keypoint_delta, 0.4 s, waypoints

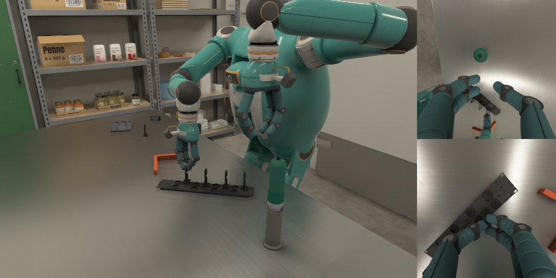R -74 427 877, -5 100 -4, -60 0 80, 0, tips 0 -8 144, 12 7 146, -12 4 145. L 106 218 619, 0 100 0, -86 0 -52, 22, tips 0 20 145, 12 -19 147, -12 -18 146. Base. Camera 1259, -1 36 93, 100 2 0

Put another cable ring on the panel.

R500502501503499495497500502t500501500i500498499m500501500 L499500501498500497506500502t500499500i500500500m500500500 B500500500
